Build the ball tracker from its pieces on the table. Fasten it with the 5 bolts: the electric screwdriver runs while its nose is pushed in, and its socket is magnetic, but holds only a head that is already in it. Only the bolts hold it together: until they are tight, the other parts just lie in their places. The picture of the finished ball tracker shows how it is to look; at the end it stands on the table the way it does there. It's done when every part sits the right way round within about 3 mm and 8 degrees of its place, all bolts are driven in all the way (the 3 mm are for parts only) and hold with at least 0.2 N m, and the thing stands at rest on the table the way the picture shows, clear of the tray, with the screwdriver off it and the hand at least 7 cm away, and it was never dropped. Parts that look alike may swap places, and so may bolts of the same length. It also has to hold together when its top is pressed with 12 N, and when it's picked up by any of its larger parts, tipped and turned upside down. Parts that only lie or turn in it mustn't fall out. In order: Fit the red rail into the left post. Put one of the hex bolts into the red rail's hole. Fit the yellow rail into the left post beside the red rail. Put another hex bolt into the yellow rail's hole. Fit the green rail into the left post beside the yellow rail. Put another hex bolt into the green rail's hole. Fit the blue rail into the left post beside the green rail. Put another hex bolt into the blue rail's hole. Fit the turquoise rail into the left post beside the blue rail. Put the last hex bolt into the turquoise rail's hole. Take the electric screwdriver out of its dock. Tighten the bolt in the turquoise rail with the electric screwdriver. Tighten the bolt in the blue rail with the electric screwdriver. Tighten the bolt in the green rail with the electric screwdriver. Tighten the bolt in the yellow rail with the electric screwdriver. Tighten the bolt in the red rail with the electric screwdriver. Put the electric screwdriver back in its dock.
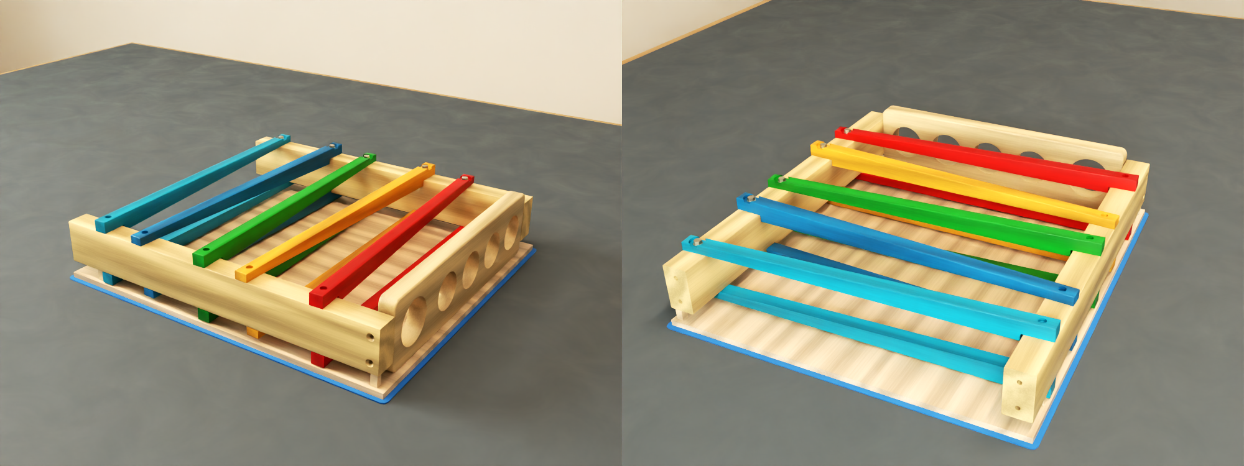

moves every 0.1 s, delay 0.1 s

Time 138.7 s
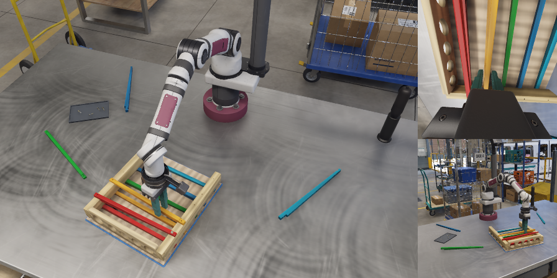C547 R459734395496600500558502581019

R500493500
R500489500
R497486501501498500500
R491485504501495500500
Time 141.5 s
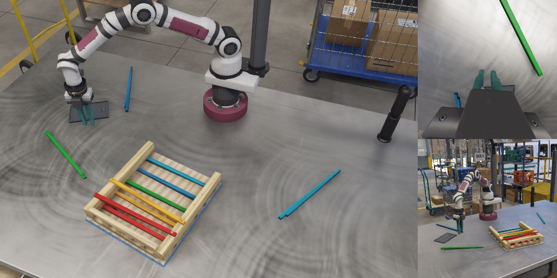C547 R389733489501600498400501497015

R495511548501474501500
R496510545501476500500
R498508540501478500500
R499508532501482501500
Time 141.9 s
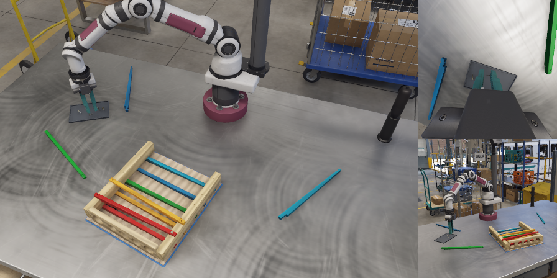C547 R387737510502600498409501458015

R500509524500487501500
R500510515500492500500
R500509508501496500500
R500506503501498500500
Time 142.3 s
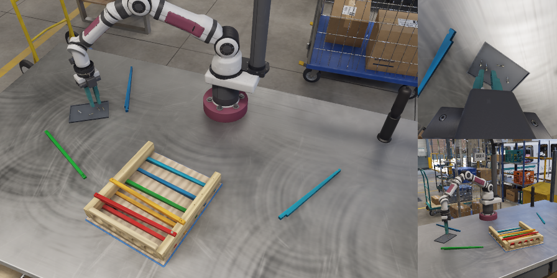C547 R387741521502600498420500440015

R500503501
hold
hold
hold
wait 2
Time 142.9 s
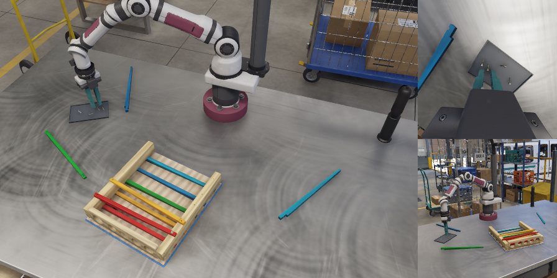C547 R387743522502600499421501438015

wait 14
R500501500500500500503
R499503500
R499504500500499500495
R500505500500498500500
R500506500
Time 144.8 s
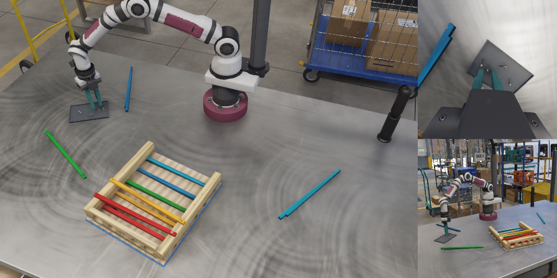C547 R387744522502600499422501437018

R500505500
R500503500
hold
R500501501
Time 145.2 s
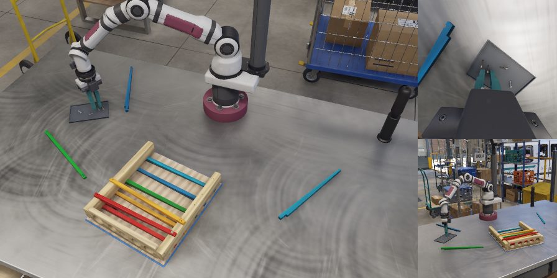C547 R387746522502600499422501437011

R500500501500500500489
R500500500
hold
hold
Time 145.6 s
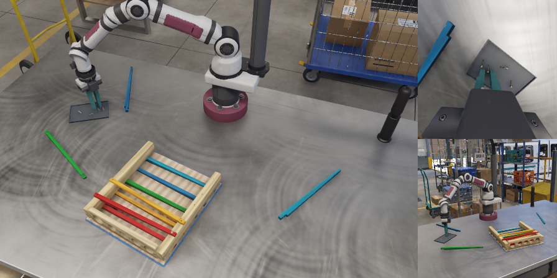C547 R387746522502600499422501437006

hold
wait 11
R500498500
R500495498499501500500
R499491492498504498500
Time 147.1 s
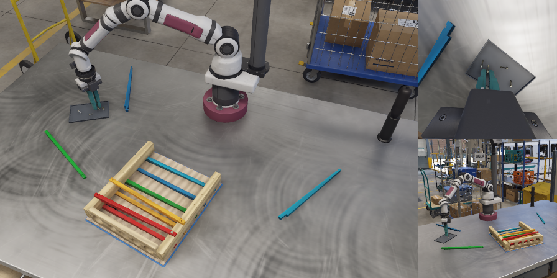C547 R387746522502600499422501437006

R499488484496508496500
R499487472494513494500
R499487462492518492500
R501488455491522489500
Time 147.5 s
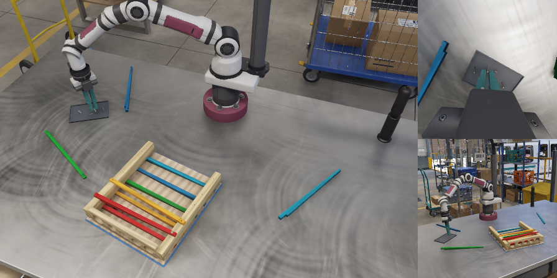C547 R386740513508599492413503450006

R503488450490525487500
R507488449490525486500
R510488448491525484500
R511489448492525482500
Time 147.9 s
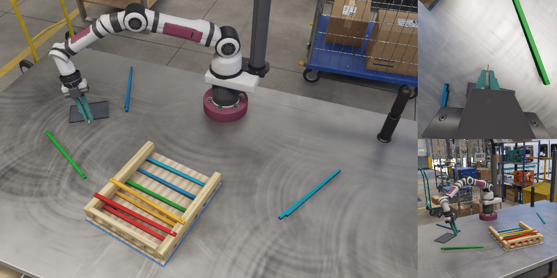C547 R388735491520594474403516483006

R512492449493525481500
R515493449495524480500
R517493450496524479500
R519492451497523479500
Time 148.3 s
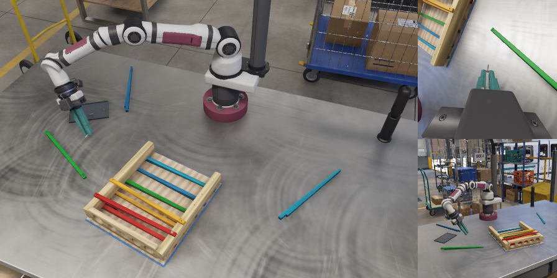C547 R394731468532584457411543517006

R521492451497523478500
R523492452498522476500
R524492454500521476500
R527492456501520475500
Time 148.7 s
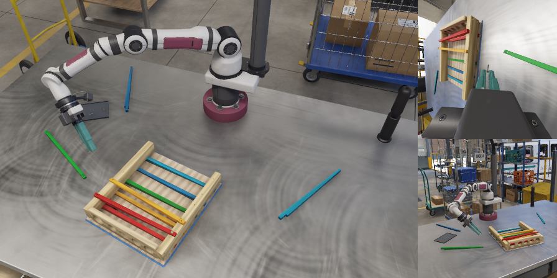C547 R403727447541571442440569541006

R529493458501520474500
R531493459502519474500
R533493459503518474500
R535494460504518473500
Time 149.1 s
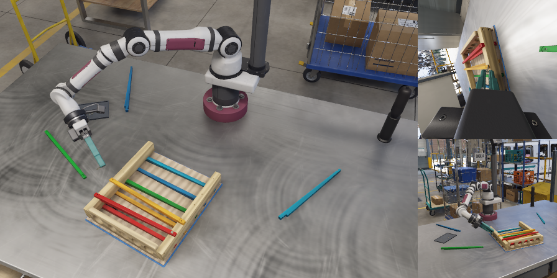C547 R415724428547556431484582555006

R537494461504517473500
R539494463505516473500
R539495465505515472500
R540496467505514472500
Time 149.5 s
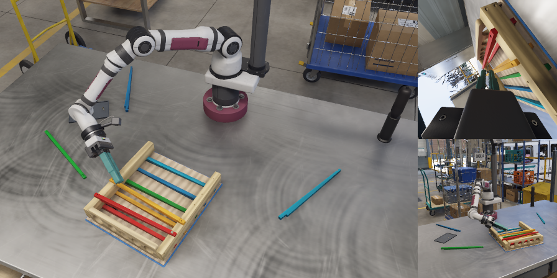C547 R431721410547541422531575559006

R542497469506514472500
R543498470507513472500
R544498472506512472500
R545499475506512472500
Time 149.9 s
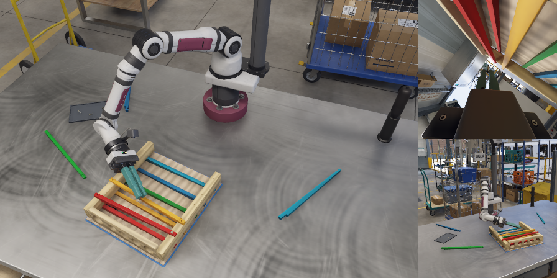C547 R449720396545528415569548553006

R544500479506511474500
R541501483505510476500
R536502486505508479500
R527504490504506484500
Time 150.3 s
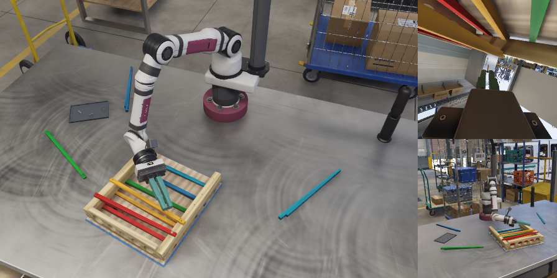C547 R467719387540519410590514542006

R518507493502504489500
R510508496501502494500
R505508498501501497500
R502507499
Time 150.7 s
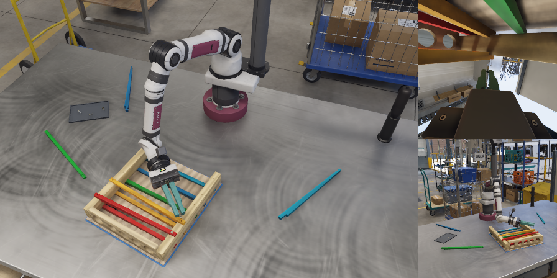C547 R474722384537516409593499538006

R500504500
hold
R500501500
hold
R500500500
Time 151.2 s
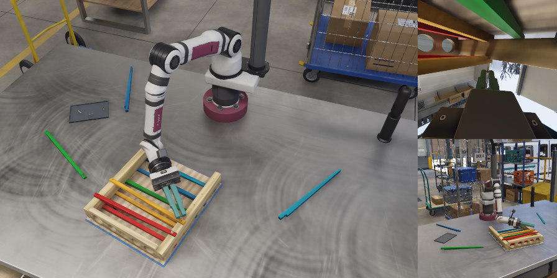C547 R474724383537516409593499538006

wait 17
R500501500499500501500
R500502500499499501500
R500502500498499501500
R499502500498499501500
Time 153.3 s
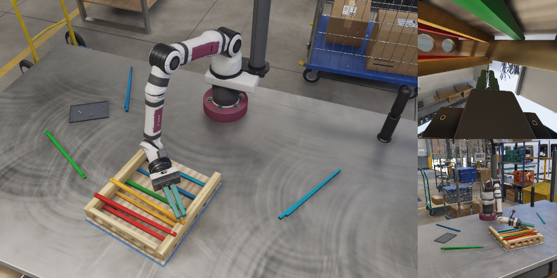C547 R474724384538515409592500538006

R499502500
R500502500
R500502500
R500502500
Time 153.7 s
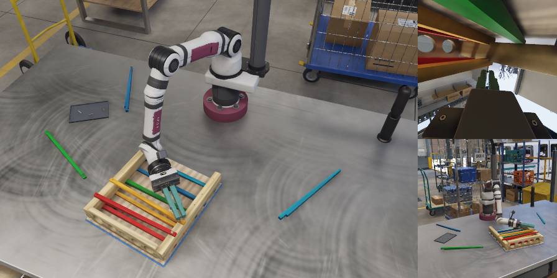C547 R474725384538514409592501539006

R500502501
R500502501
R500503501
R500503500
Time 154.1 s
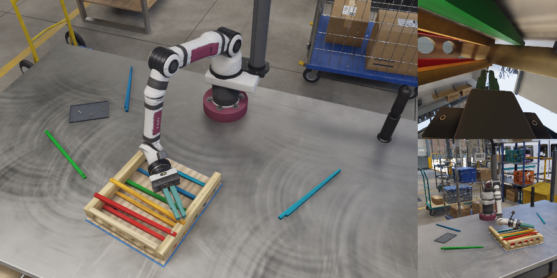C547 R474726384538514409592501539006

R500503500
R500502500
R500501500
R500502500
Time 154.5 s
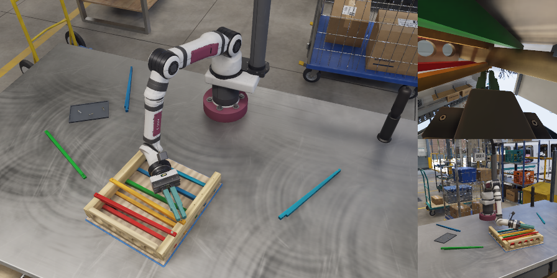C547 R474727384538514409592501539006

hold
R500501500
hold
hold
R500501500
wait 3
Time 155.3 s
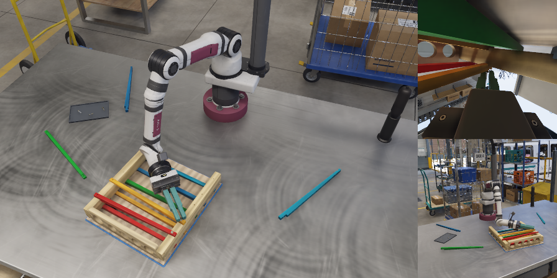C547 R474728384538514409592501539006

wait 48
R501501500500500500515
R501501500500500500508
hold
hold
hold
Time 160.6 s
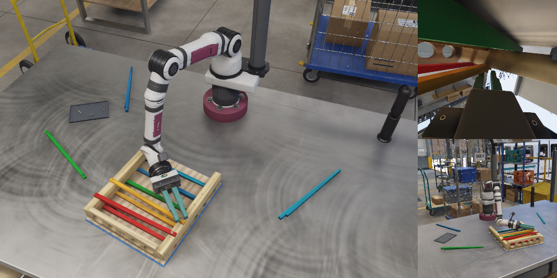C547 R474728384538514409592501539014

R499498500
R499495499
R498492500500499500500
R496488502501498500505
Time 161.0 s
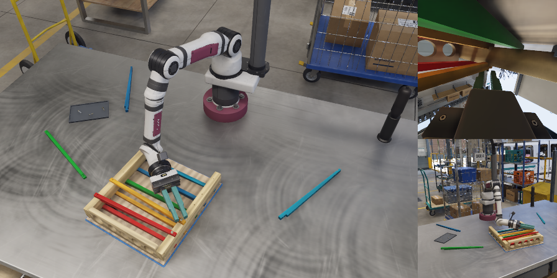C547 R474727384538514409592501539014

R488486506501496501500
R480487510502494502504
R472488514504491503500
R465490520506488504500
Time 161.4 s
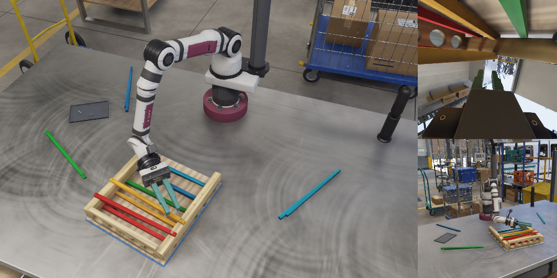C547 R468721387545517412589502546019

R460494525508487506500
R457496527509487507504
R455500529511489509500
R456504530512490511506
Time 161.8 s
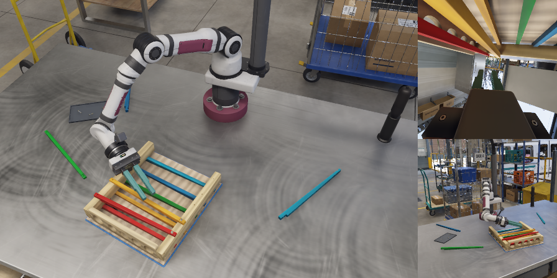C547 R450719399558533425578503562018

R457506530513492512500
R456506530514493513500
R455507530515495514500
R455509530515497516503
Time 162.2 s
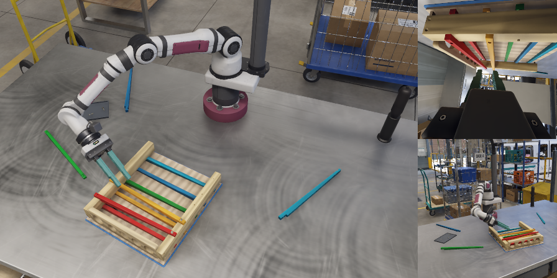C547 R430721413558557442570502572024

R456509529515499517500
R456508529516500518500
R456508528516501518500
R456510528515503518500
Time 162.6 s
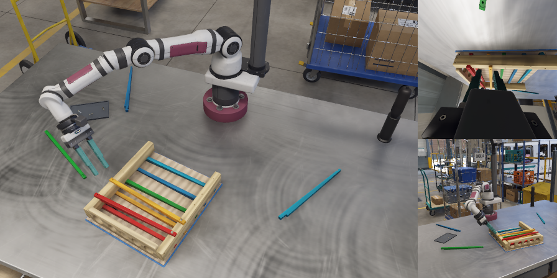C547 R411724427541582459568502573027

R457511528514504519500
R459513528514505520504
R462515528513506519500
R466515528512506518500
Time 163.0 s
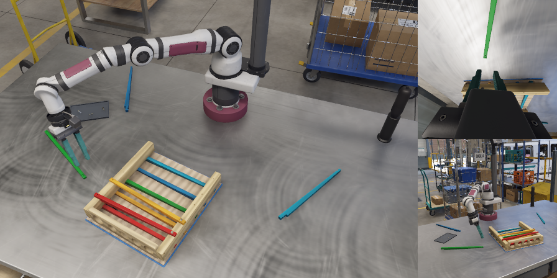C547 R392730440514596477572506569027

R472514525510505516497
R478514519508504513500
R485513513506503509500
R491512508504502505500
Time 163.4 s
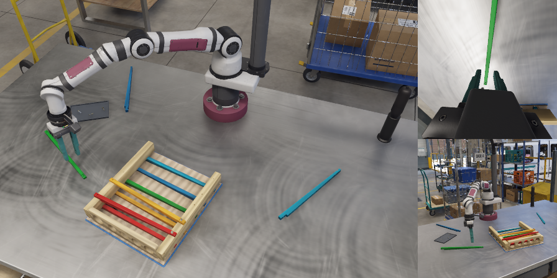C547 R381736450493599490575512565028

R495510504502501503500
R498507501
R500504500
hold
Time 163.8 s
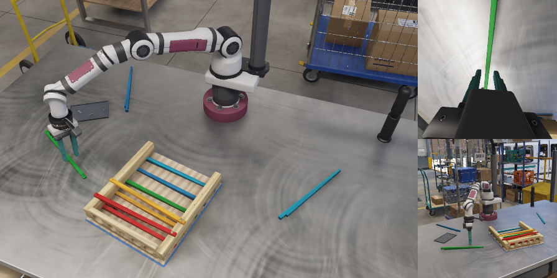C547 R379739452489599493576513564028

hold
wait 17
R500501500
R500502499
R500504499500500500497
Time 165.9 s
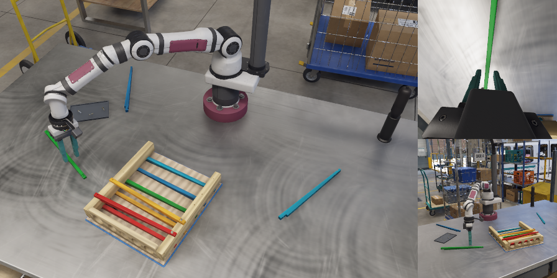C547 R379740452489599493576513564028

R500507500
R499510500500500500490
R499511499500500500496
R499510499
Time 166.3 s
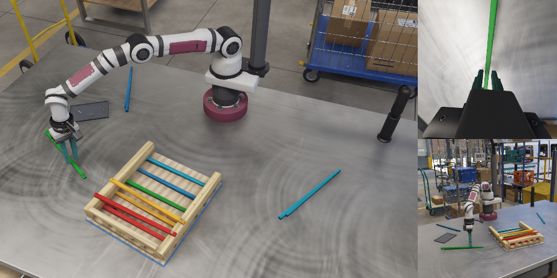C547 R379743452489599493576513564018

R499507499
R500505499
hold
R500501500
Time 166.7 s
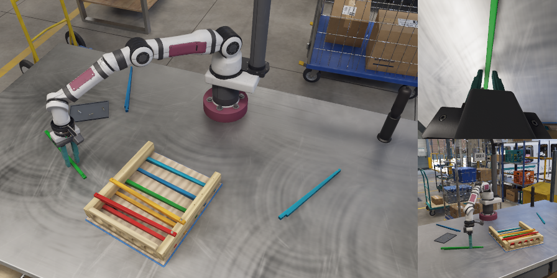C547 R379746451489599493576513564021

R500500500500500500479
hold
hold
hold
hold
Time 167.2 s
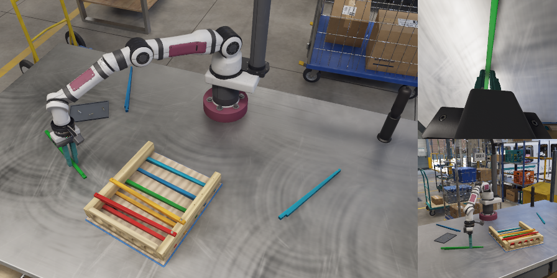C547 R379746451489599493576513564010

hold
hold
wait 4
R499499500
R499497500
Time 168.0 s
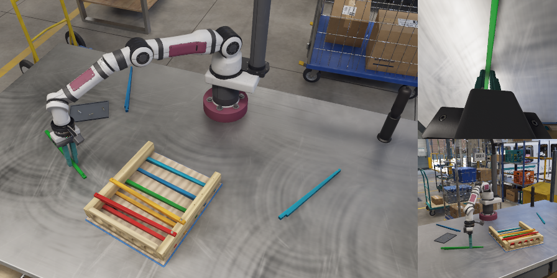C547 R379746451489599493576513564010

R500493500
R502488498
R506484494
R512480488500499500500
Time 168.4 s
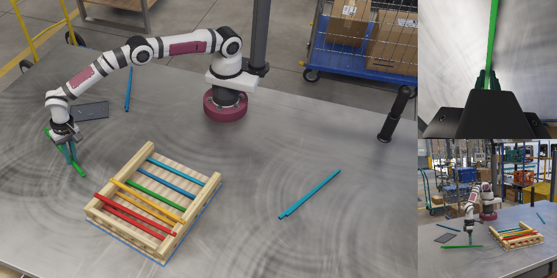C547 R379743451489599493576513564010

R519478482500497499500
R527478476501496498500
R533479471501496498500
R537480470501496498500
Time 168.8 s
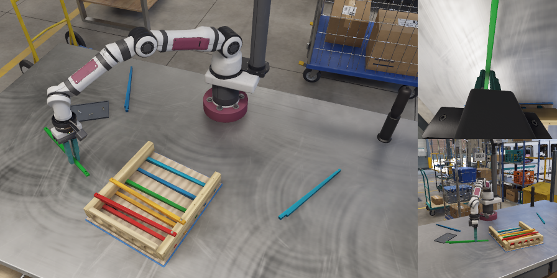C547 R387734443490599493573513567010

R541483470501495498500
R544486471501495498500
R545489472501495498500
R546491474501495498500
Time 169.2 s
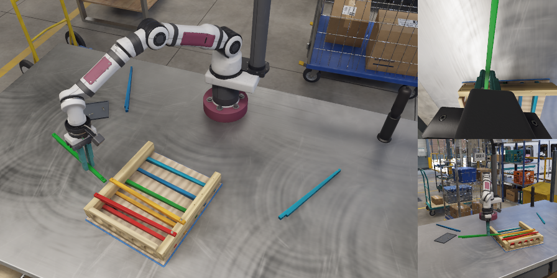C547 R404726429491599494569511572010

R548493475501495497500
R548493478501495497500
R548494480501495497500
R549496482502495498500
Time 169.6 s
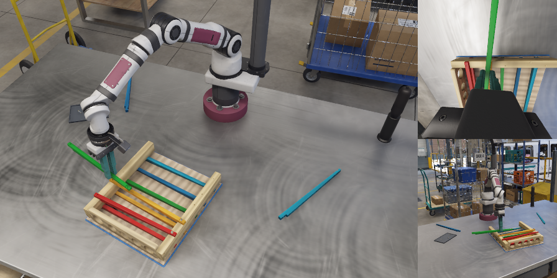C547 R424723418494600495563508577010

R550498485502495498500
R550500487501494497500
R549504489501494497500
R546509492502495498500
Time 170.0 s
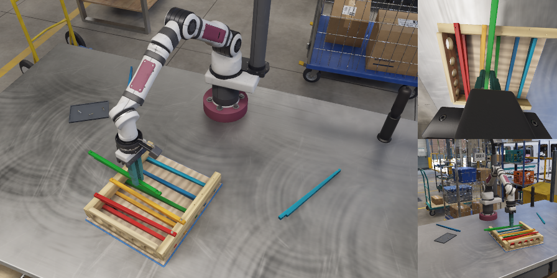C547 R445721411497600496557505582010

R541513494502496498500
R533515496501497498500
R523514497501498498500
R513513498
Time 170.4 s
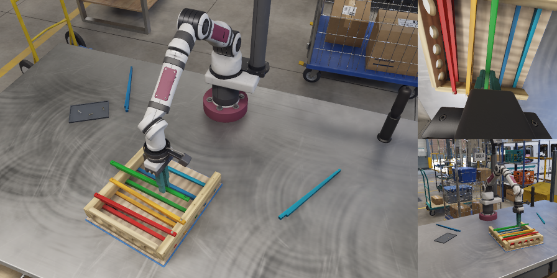C547 R463727408499600499552502586010

R507511499500499499500
R503507500
R500503501
hold
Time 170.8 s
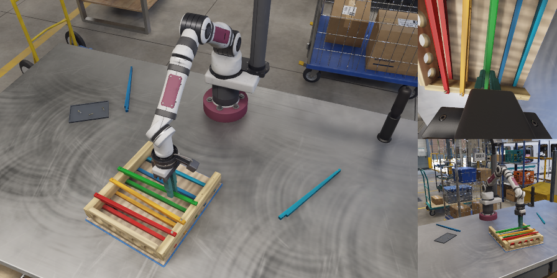C547 R467731407500600499550501586010

R500501500
hold
hold
hold
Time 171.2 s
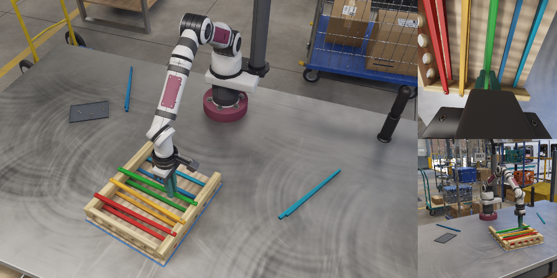C547 R467732407500600499550501586010

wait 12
R500500500500500501500
hold
R500500500499500501500
R500501500498500501500
R501502500498500501500
